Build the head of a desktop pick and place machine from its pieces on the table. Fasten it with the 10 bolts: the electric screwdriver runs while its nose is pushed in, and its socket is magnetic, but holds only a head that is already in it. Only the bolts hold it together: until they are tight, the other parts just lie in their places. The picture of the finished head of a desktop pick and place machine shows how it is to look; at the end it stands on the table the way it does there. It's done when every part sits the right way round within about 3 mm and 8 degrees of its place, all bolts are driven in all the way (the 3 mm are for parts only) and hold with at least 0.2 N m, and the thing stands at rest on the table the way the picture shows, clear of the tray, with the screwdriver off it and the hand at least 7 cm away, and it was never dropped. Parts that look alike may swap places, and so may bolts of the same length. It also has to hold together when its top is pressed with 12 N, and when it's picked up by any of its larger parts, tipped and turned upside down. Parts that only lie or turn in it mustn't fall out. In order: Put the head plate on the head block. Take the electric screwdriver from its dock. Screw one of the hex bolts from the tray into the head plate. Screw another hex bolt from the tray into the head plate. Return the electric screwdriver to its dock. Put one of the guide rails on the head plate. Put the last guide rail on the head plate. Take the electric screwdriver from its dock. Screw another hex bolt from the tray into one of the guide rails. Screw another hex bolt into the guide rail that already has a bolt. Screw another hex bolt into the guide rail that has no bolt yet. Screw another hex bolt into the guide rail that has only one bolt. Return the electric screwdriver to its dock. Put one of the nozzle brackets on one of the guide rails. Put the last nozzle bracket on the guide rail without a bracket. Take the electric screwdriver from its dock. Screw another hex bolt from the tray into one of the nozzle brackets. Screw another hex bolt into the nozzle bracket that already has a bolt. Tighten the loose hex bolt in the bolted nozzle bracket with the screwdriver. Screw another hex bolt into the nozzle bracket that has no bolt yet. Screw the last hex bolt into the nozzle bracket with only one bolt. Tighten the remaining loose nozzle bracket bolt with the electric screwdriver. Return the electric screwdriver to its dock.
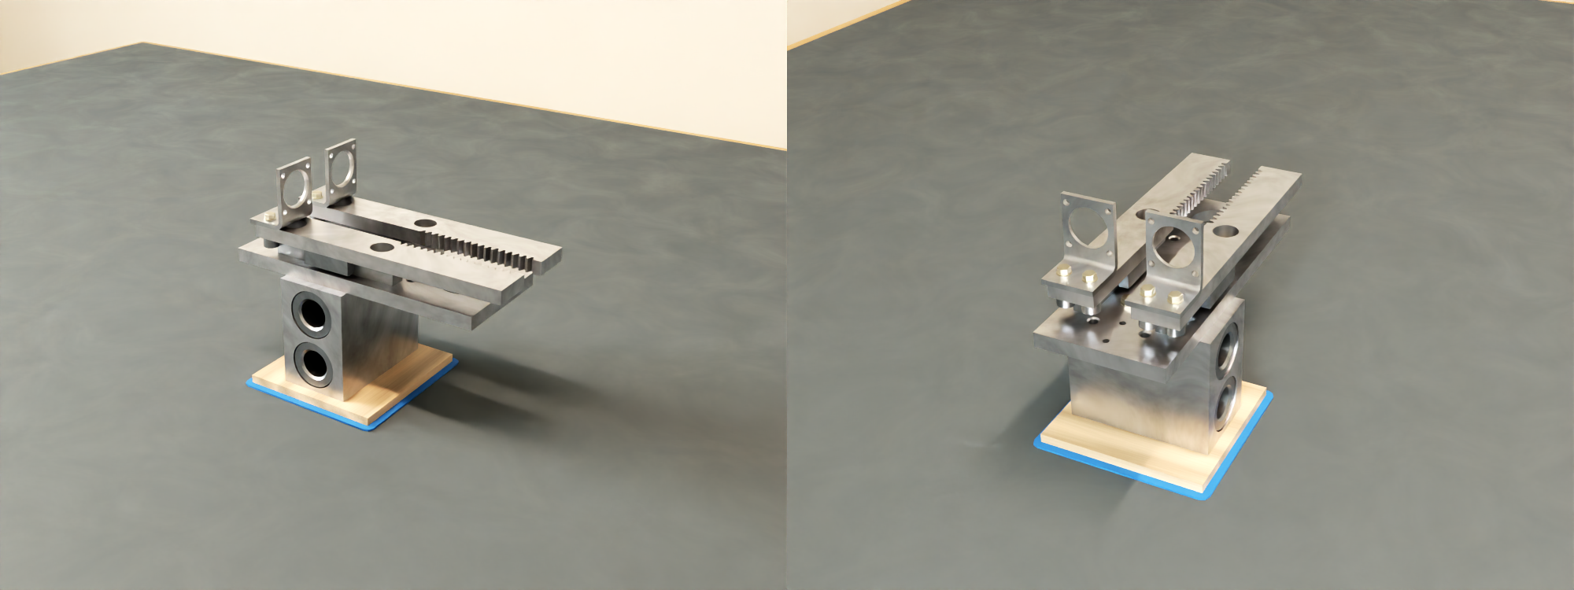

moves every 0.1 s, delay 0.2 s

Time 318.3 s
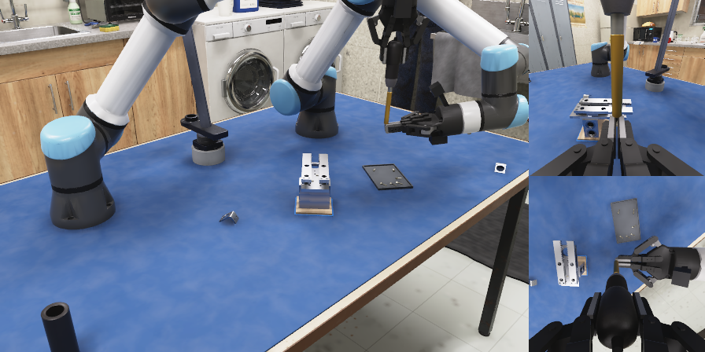C526 R575557522500600499600500494035 L578600522401515507507500600002

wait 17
L500499500500500501506
hold
L500500500
R499498501
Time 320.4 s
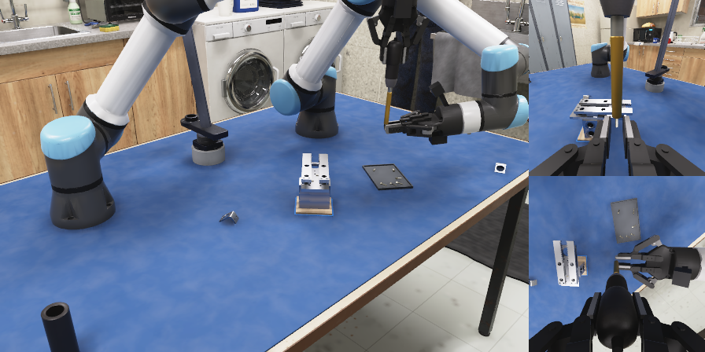C526 R575558522500600499600500494035 L578599522401514507507500600012

R498497500
R494497500 L501500500
R490497499 L503500500
R483500498 L509499500
